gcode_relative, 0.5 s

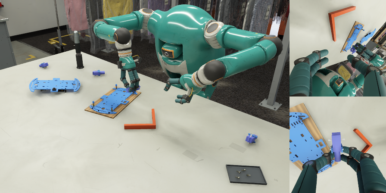R 530 69 105, 6 22 -97, 7 97 23, 11, tips 0 -14 145, 12 17 146, -12 12 146. L 497 288 142, -5 -75 -66, 47 -60 65, 48, tips 0 33 145, 12 -32 147, -12 -32 147. Base. Camera 1277 856 651, -64 -60 -48, -68 73 0

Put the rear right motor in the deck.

T1 G91 G1 X-11.4 Y-55.0 Z-25.8 A-9.1 B5.8 C14.2 S0.0
T2 G91 G1 X-15.1 Y56.1 Z-8.8 A13.7 B16.2 C22.7 S47.6
